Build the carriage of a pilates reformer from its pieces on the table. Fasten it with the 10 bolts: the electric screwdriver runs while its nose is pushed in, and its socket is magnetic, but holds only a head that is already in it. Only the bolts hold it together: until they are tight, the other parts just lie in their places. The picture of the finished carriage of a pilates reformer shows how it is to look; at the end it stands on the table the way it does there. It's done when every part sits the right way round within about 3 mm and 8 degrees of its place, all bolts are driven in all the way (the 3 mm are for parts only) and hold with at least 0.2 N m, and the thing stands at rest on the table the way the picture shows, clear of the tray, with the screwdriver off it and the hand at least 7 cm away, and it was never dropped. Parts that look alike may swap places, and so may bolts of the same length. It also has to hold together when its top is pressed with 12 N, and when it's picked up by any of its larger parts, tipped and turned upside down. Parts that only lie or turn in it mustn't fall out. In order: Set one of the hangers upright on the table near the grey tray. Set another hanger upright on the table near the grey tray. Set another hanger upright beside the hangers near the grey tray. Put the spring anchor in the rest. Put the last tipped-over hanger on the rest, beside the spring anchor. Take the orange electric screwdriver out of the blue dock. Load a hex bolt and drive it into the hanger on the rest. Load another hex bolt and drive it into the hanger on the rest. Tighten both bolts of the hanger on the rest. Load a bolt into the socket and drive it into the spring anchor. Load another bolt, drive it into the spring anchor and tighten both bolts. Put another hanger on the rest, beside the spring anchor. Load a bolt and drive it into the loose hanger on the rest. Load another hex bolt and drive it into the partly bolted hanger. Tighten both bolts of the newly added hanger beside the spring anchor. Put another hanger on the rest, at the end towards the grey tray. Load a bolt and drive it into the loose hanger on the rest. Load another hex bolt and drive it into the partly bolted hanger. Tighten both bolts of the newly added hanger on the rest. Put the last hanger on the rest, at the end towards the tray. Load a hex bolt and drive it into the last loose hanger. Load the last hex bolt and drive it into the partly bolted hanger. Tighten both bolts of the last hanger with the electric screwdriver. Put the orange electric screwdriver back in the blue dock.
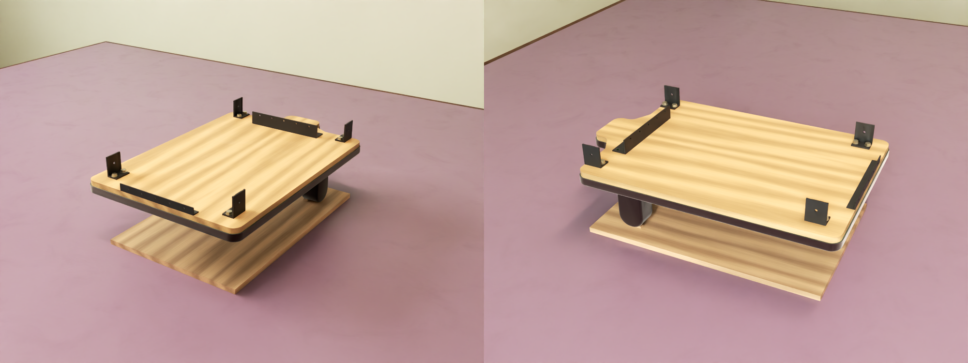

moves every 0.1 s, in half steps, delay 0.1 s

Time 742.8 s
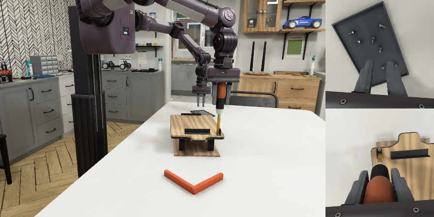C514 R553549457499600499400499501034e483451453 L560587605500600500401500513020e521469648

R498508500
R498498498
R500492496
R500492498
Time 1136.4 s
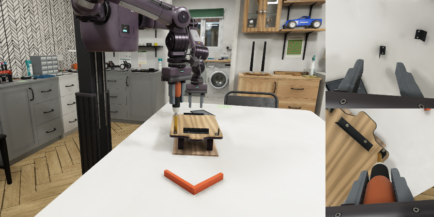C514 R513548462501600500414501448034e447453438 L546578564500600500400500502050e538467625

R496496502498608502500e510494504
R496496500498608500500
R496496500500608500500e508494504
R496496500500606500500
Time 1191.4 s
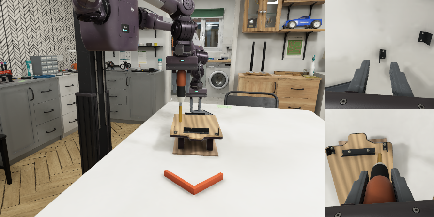C514 R517539463500600500400500509034e452441442 L546586564500600500400500501017e538471623

L500534502
L498526500
L496518500
L498512500
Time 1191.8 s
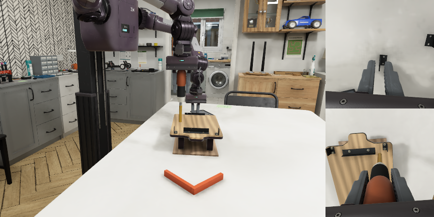C514 R517539463500600500400500509034e452441442 L545593564500600499400500502014e537475621

L500508502
L498504502
L498502502
L498500502
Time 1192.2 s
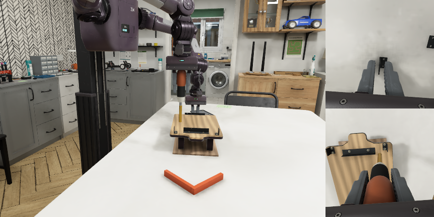C514 R517539463500600500400500509034e452441442 L546594564501600499400501501014e537476621

hold
L498498502500500500486
hold
hold
hold
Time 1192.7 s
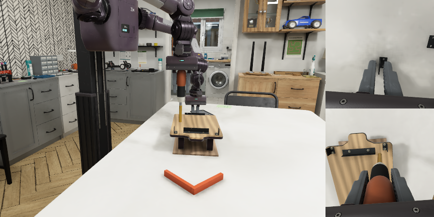C514 R517539463500600500400500509034e452441442 L546594564500600499400500501001e537476621

hold
hold
hold
hold
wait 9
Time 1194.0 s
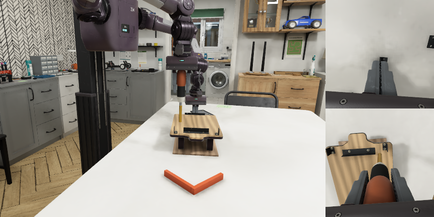C514 R517539463500600500400500509034e452441442 L546594564500600499400500501001e537476621

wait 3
L498496502
L498492502
L498482500
L498464498500502500500
L502446490
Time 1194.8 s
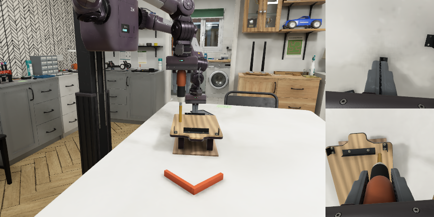C514 R517539463500600500400500509034e452441442 L545590564500600499400500502001e537473622

L506432482500502500500
L509426470500504500500
L515424456
L517430444502504500500
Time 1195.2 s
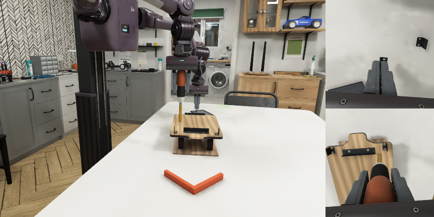C514 R517539463500600500400500509034e452441442 L548575557501600499400501504001e539466620

L519438436
L519448428500504500500
L523460422500504500500
R498496502 L527474418500504500500
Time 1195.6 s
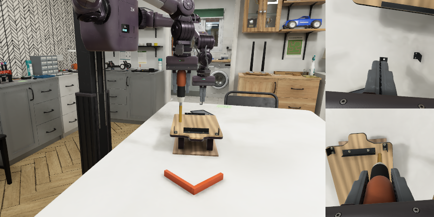C514 R517539463500600500400500509034e452441442 L553563541500600500400500507001e540462607

L529492415500504500500
L525510424500504500500
L519524440500504500500
L513528460
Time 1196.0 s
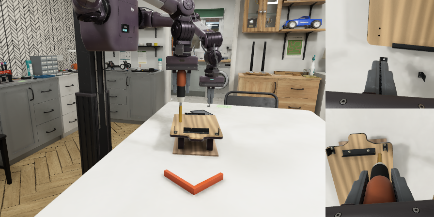C514 R517539463500600500400500509034e452441442 L559565524500600501401500510001e536464588

L506522478498502498500
L502512494
L500506502
hold
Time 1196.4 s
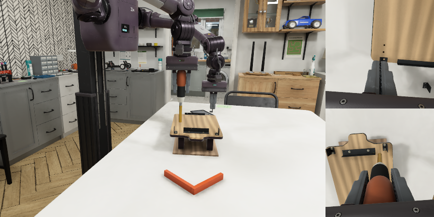C514 R517539463500600500400500509034e452441442 L560569521500600500401500511001e534467583

hold
hold
hold
hold
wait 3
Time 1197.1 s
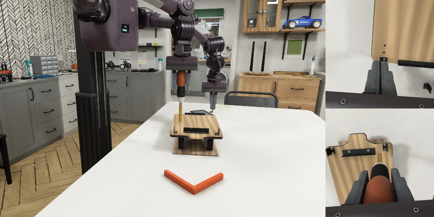C514 R517539463500600500400500509034e452441442 L560569520500600500401500511001e534467583

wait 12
L498500500
L498502496
L496506492
L496510486
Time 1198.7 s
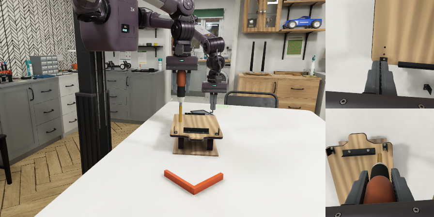C514 R517539463500600500400500509034e452441442 L560570519500600500401500511001e533468581

L496510484
L496510486
L496508492500502500500
L498504500
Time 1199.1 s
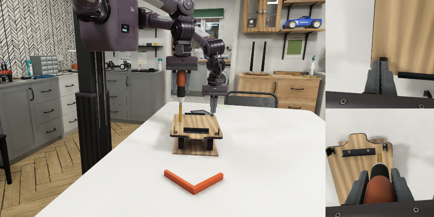C514 R517539463500600500400500509034e452441442 L560572515500600500401500511001e531470577

hold
L498500506
hold
hold
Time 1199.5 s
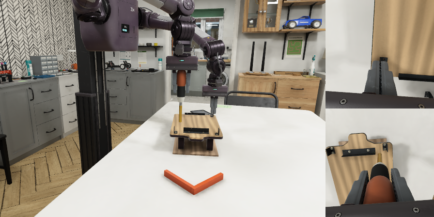C514 R517539463500600500400500509034e452441442 L560573515500600500401500512001e530470576

hold
hold
hold
L496498504
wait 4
L496498504
hold
L496498506
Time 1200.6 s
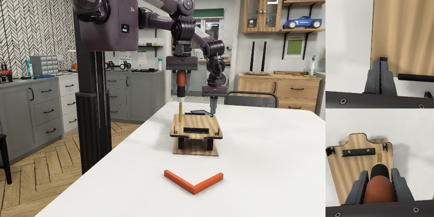C514 R517539463500600500400500509034e452441442 L559573515500600500401500512001e530470576

hold
L498498504
hold
hold
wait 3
